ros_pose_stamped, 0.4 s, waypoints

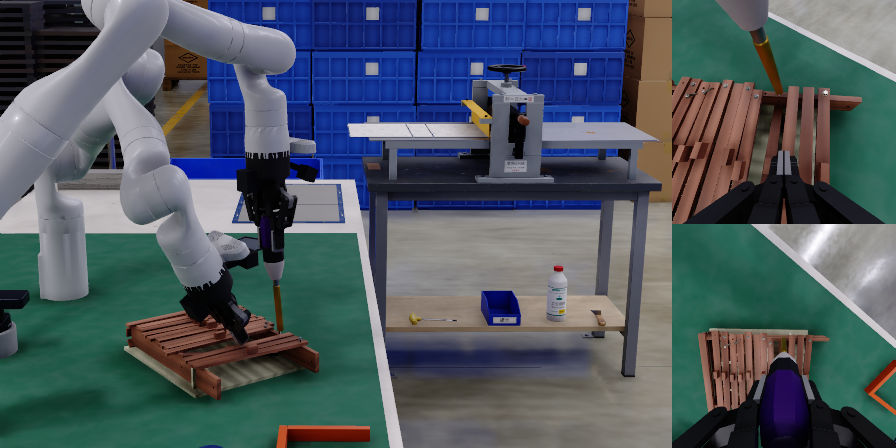R 507 -36 223, 3 -3 -100, 59 -80 4, 34. L 453 -107 76, 35 40 -85, 66 -74 -8, 0. Camera 585 -1731 669, 2 97 -24, 100 -2 0
right_pose: {position: {x: 0.5068, y: -0.0356, z: 0.2228}, orientation: {x: 0.949, y: 0.313, z: 0.007, w: 0.020}}
right_gripper: {position: 0.0336}
left_pose: {position: {x: 0.4528, y: -0.1067, z: 0.0761}, orientation: {x: -0.902, y: -0.333, z: -0.242, w: 0.134}}
left_gripper: {position: 0.0000}

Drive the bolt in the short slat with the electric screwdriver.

right_pose: {position: {x: 0.5067, y: -0.0354, z: 0.2227}, orientation: {x: 0.949, y: 0.314, z: 0.002, w: 0.016}}
right_gripper: {position: 0.0000}
left_pose: {position: {x: 0.4521, y: -0.1053, z: 0.0682}, orientation: {x: -0.901, y: -0.334, z: -0.239, w: 0.139}}
left_gripper: {position: 0.0001}
